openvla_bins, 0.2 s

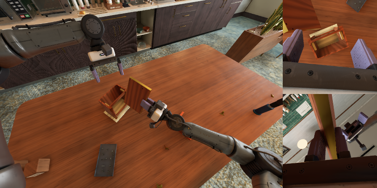R 19 41 492, -80 -53 29, -55 43 -72, 22. L -139 -82 419, 22 88 42, -91 34 -24, 94. Base. Head 17 55. Camera 645, 0 -57 -82

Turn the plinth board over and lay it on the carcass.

124 135 127 80 99 144 1 128 128 128 128 128 128 255 128 128 128 128 128
